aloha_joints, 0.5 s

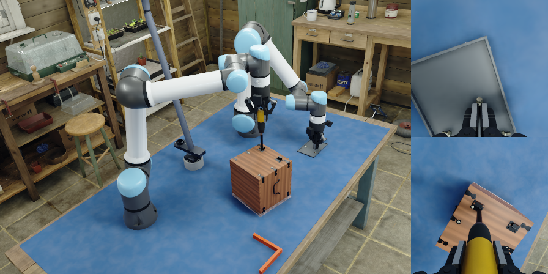R joints 42 9 76 85 90 114, 386 53 380, 0 0 -100, 95 30 0, 29. L joints -25 5 139 144 90 -136, 447 453 28, 0 0 -100, 94 -35 0, 2. Camera 1166 -1089 1183, -59 60 -54, 75 65 -10
[-0.437, 0.087, 2.433, 2.521, 1.571, -2.367, 0.02, 0.733, 0.158, 1.320, 1.484, 1.573, 1.996, 0.34]

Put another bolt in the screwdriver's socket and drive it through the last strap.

[-0.436, 0.087, 2.433, 2.521, 1.571, -2.367, 0.00, 0.733, 0.158, 1.334, 1.497, 1.573, 1.996, 0.23]
